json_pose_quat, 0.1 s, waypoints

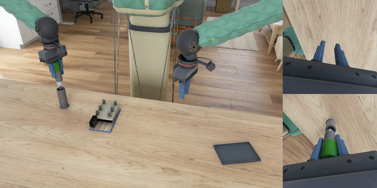R 553 -269 179, 0 2 -100, 94 -34 0, 32. L 590 294 186, 0 0 -100, 94 -34 0, 26. Base. Camera 1413 334 721, -81 -21 -55, -24 97 0
{"right": {"position": [0.553, -0.269, 0.179], "rotation": [0.005, -0.818, -0.575, -0.007], "gripper": 0.032}, "left": {"position": [0.590, 0.294, 0.186], "rotation": [0.001, -0.819, -0.574, 0.001], "gripper": 0.026}, "base": [0.000, 0.000, 0.000]}

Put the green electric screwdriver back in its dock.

{"right": {"position": [0.553, -0.269, 0.172], "rotation": [0.001, -0.818, -0.575, 0.000], "gripper": 0.000}, "left": {"position": [0.589, 0.294, 0.186], "rotation": [0.002, -0.823, -0.567, 0.002]}}
